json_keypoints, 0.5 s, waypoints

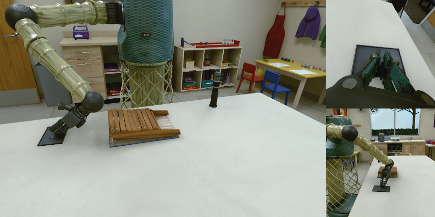R 689 -399 34, -10 -78 -61, -99 11 2, 9. Base. Camera 1463 4 517, -89 8 -45, 8 100 2
{"arm": {"points": [700.4, -305.0, 107.5, 703.4, -400.5, 33.5, 674.4, -397.4, 34.0]}, "base": [0.0, 0.0, 0.000]}

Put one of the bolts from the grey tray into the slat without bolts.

{"arm": {"points": [700.7, -305.2, 119.1, 699.0, -400.0, 44.8, 679.2, -397.8, 45.2]}, "base": [0.0, 0.0, -0.001]}
